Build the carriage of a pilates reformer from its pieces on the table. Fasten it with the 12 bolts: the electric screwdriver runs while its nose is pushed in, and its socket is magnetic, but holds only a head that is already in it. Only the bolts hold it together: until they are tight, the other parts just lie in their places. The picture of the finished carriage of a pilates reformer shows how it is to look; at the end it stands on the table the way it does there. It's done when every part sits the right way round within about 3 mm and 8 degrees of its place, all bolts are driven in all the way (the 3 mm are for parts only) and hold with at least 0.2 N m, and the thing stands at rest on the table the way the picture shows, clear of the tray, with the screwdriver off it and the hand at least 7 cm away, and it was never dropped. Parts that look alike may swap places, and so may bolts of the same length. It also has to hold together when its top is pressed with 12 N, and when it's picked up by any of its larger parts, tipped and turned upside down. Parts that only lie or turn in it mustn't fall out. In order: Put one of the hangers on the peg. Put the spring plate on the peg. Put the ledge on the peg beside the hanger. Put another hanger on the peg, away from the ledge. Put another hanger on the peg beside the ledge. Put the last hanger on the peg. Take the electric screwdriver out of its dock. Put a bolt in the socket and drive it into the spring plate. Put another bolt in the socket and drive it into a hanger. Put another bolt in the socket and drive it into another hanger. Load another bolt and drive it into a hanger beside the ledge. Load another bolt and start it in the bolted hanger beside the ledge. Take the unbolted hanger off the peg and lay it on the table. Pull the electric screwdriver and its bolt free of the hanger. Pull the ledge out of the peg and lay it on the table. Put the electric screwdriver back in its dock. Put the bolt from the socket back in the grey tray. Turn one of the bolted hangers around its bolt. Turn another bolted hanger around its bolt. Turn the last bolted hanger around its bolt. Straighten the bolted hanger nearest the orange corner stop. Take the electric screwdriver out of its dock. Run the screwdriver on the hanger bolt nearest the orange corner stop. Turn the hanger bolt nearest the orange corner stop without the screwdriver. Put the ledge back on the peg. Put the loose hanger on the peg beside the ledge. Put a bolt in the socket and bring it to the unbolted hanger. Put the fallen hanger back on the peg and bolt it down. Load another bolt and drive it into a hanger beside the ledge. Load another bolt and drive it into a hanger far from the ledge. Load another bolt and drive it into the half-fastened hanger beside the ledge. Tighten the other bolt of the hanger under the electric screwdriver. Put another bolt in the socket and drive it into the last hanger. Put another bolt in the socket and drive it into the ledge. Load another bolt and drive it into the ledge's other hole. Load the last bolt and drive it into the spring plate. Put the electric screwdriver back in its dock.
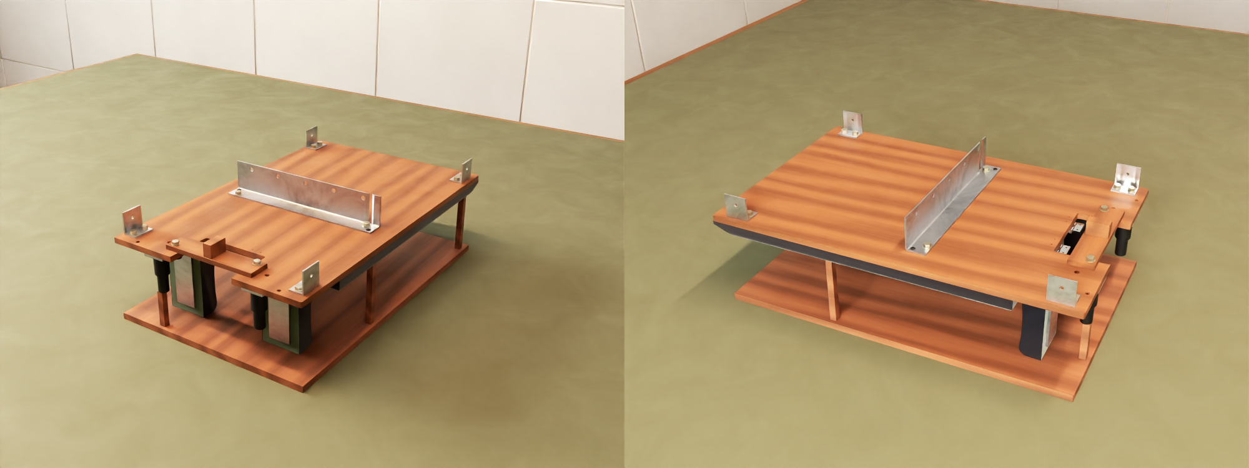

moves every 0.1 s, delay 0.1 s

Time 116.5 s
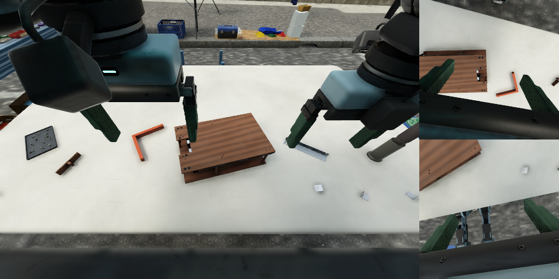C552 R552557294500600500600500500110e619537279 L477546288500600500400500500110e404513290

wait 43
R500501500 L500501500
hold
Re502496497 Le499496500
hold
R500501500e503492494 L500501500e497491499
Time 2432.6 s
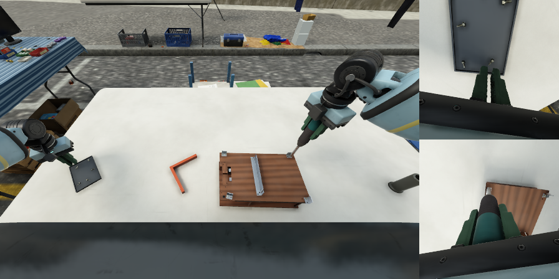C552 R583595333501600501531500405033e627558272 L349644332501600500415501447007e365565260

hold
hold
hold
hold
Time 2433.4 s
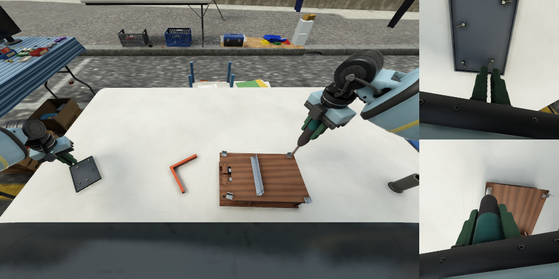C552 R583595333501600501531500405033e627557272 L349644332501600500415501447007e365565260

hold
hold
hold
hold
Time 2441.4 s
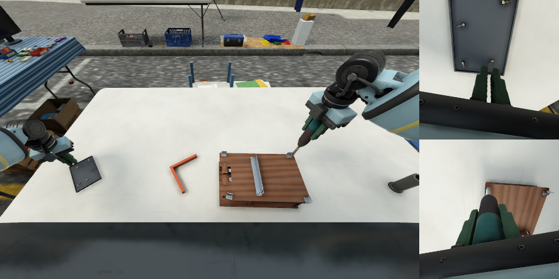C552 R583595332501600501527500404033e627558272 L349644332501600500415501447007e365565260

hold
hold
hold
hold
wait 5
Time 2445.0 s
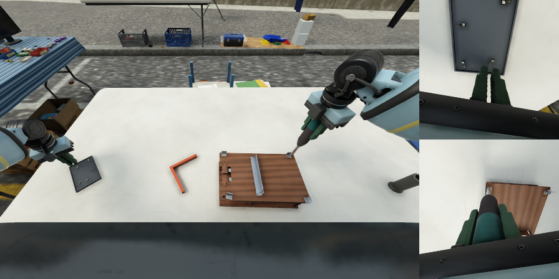C552 R582596332501600501526501404033e627558272 L349644332501600500415501447007e365565260

R500497500
R500497501500501500500
hold
hold
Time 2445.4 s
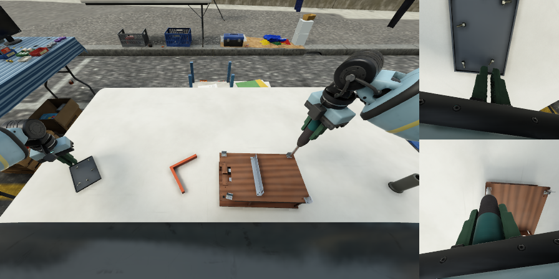C552 R582595332501600500526500403033e627558272 L349644332501600500415501447007e365565260

hold
R500498500
hold
hold
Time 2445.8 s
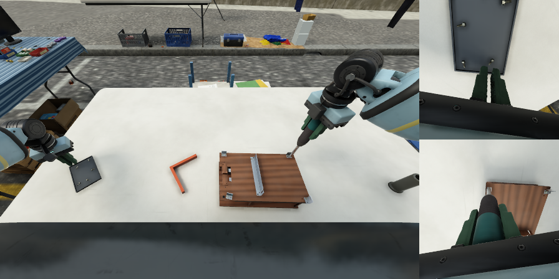C552 R582595332501600501526500403033e627558272 L349644332501600500415501447007e365565260

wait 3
R500504499
R500508499
R500504500
R500498500
R500497501500501500500
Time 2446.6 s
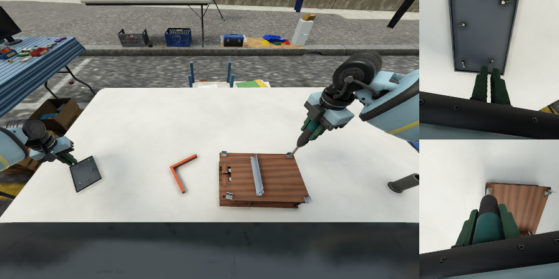C552 R582595332501600500526500403033e627558273 L349644332501600500415501447007e365565261

hold
hold
hold
hold
hold
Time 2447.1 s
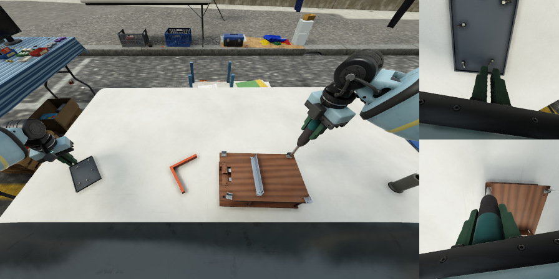C552 R582595332501600500525500403033e627558272 L349644332501600500415501447007e365565260

hold
hold
R500498500
hold
R500498500
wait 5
R500497499500499500500
R500495499500498500500
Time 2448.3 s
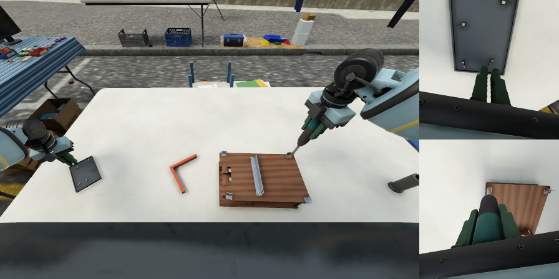C552 R582594332502600501525500403033e627558272 L349644332501600500415501447007e365565260

R500492500500495501500
R500488501500489501500e502488501
R500485500500486500500
R500483500500485500500
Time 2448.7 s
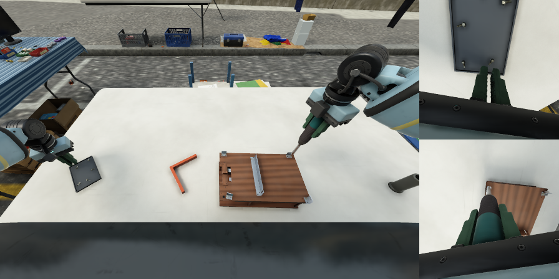C552 R582591332501600501536500407033e627554273 L349644332501600500415501447007e365565260

R501486500500487500500
R502491500500492500500
R503496499
R502498499500499500500
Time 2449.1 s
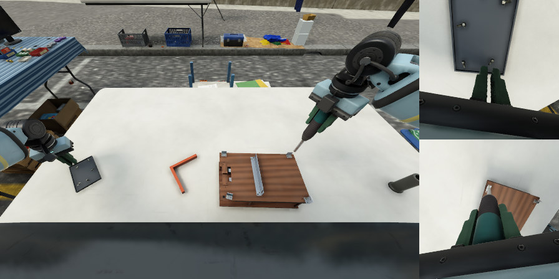C552 R583586332501600501550500413033e628552273 L349644332501600500415501447007e365565260

R500499500
hold
hold
hold
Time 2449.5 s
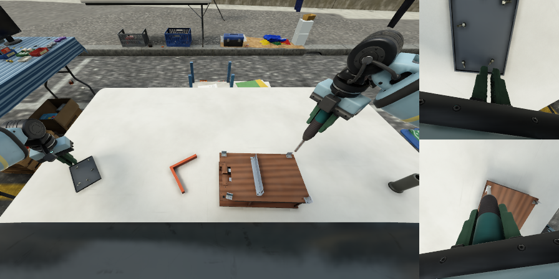C552 R583586332501600501550500414033e627552273 L349644332501600500415501447007e365565260

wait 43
R499500499
R498502498
R498503497
R498504498
R499504500
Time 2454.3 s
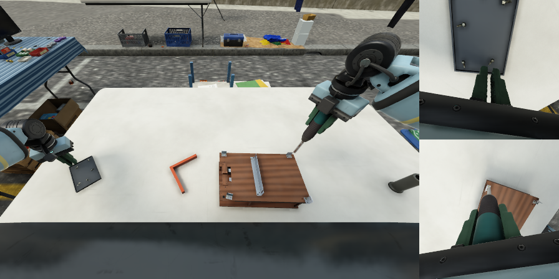C552 R582588331501600501550500414033e628553272 L349644332501600500415501447007e365565260

R500505500
R500505500
R500504500
R500503500
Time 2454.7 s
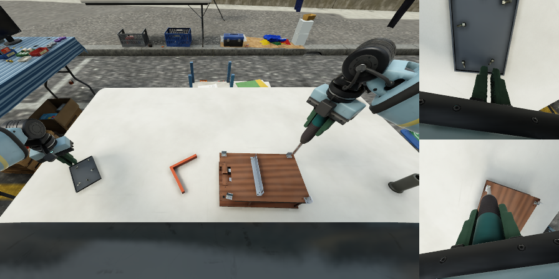C552 R582590332501600501550500414033e628554272 L349644332501600500415501447007e365565260

R500504500
R500505501
R500504501
R500503501
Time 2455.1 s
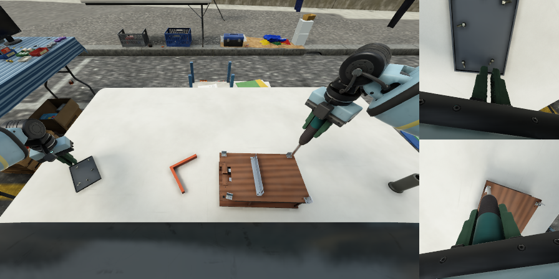C552 R582592332501600501550500414033e628555272 L349644332501600500415501447007e365565260

R500502500
R500502500
R500501500e501497499
R500501500
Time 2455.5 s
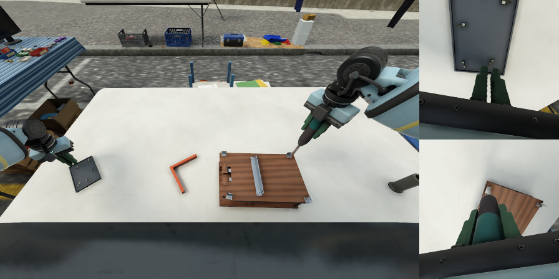C552 R582594332501600501550500414033e628555272 L349644332501600500415501447007e365565260

R500501500
hold
R500501500
R500501500
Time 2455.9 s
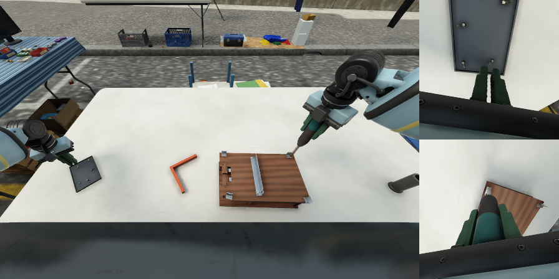C552 R582595332501600501550500414033e628555272 L349644332501600500415501447007e365565260

R500502500
R500499500
hold
hold
hold
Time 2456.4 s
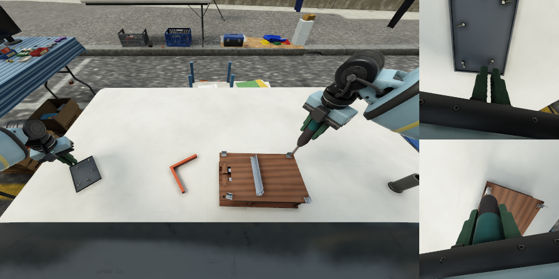C552 R583595332500600501550500414033e628555272 L349644332501600500415501447007e365565261

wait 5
R500501500
R500504500
R500505500
hold
R500502500
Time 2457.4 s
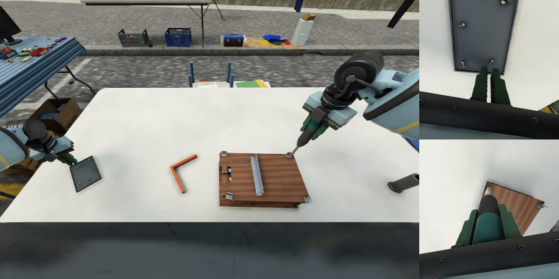C552 R583596333501600501550500414033e628555272 L349644332501600500415501447007e365565261

R499500500
R500499500
hold
R500499499
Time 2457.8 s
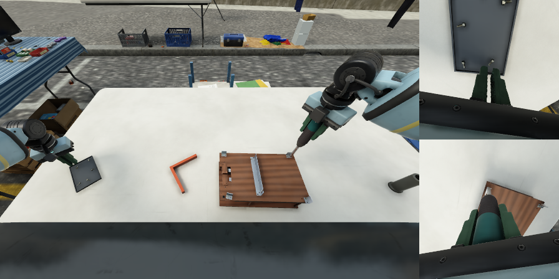C552 R582596332501600501550500414033e628555272 L349644332501600500415501447007e365565260

hold
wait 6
R500499500
hold
R500499500500501500500
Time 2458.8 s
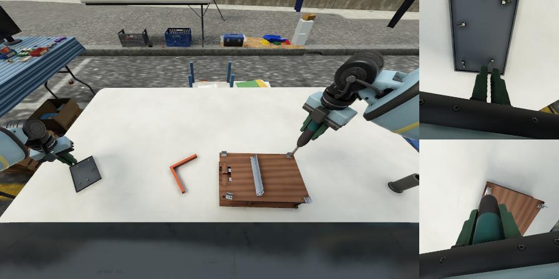C552 R582596332501600501550500414033e628555272 L349644332501600500415501447007e365565260

hold
hold
hold
R500502500
R500506500
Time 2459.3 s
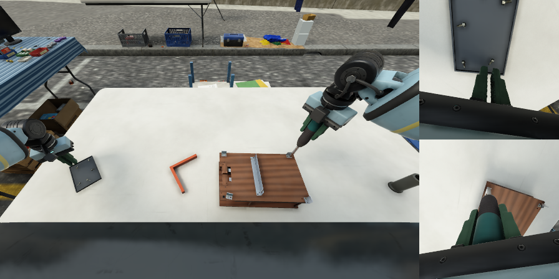C552 R582596332501600501550501413033e628555272 L349644332501600500415501447007e365565260

hold
R500500500500501500500
R500499500500500500500
hold
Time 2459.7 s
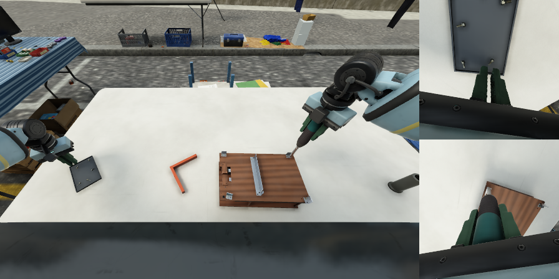C552 R583596332500600501550501413033e628556272 L349644332501600500415501447007e365565261

R500501500
hold
hold
hold
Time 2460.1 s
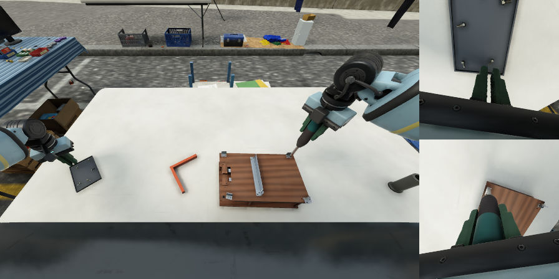C552 R582596332501600501550501413033e628556272 L349644332501600500415501447007e365565261

hold
R500498500
R501494500
R501494500
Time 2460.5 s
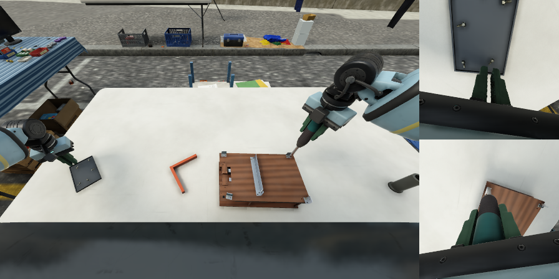C552 R582596332500600501550501413033e628555272 L349644332501600500415501447007e365565260

hold
R500498500
hold
hold
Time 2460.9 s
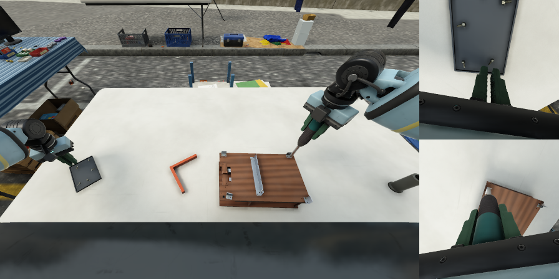C552 R583595332501600501550501413033e628555272 L349644332501600500415501447007e365565260

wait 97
L500501500
L499503500500498500500
L499504500500497500500
L499505500500496500500
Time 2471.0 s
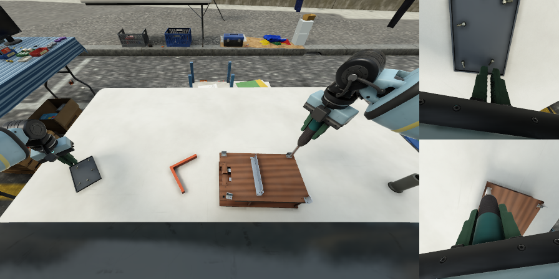C552 R583595332501600501550501413033e628555272 L349646332501600500417501444007e365565261

L500505500500496500500
L500506500500496500500
L499506500500497500500
L499506500500498500500
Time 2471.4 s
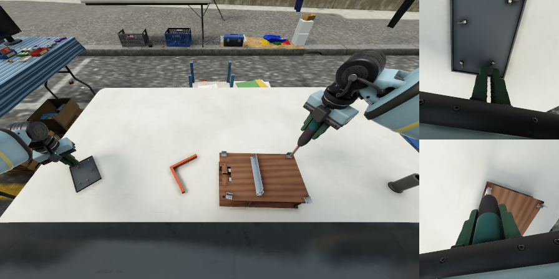C552 R583595332501600501550501413033e628555272 L349648332501600500420501440007e366567262

L500505500
L501504500
L500503500
L500502500
